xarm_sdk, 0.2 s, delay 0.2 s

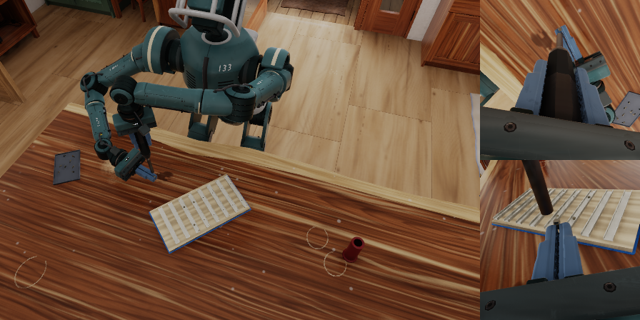R 435 -107 83, 16 97 -18, 99 -17 1, 2. L 432 -99 270, 1 0 -100, 64 -77 1, 28. Base. Camera 978 407 1072, -57 -20 -80, -32 95 -1
right.set_servo_cartesian([434.6, -107.1, 82.7, 177.0, -79.9, 83.4])
right.set_gripper_position(13)
left.set_servo_cartesian([431.8, -99.5, 269.7, 179.5, -0.4, 39.8])
left.set_gripper_position(220)
base.move(0.0, 0.0, 0.0)

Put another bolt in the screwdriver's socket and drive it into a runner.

right.set_servo_cartesian([434.6, -107.1, 82.7, 176.8, -79.9, 83.6])
right.set_gripper_position(1)
left.set_servo_cartesian([436.1, -95.1, 263.5, 179.5, -0.4, 39.8])
left.set_gripper_position(0)
base.move(0.0, -0.1, 0.0)
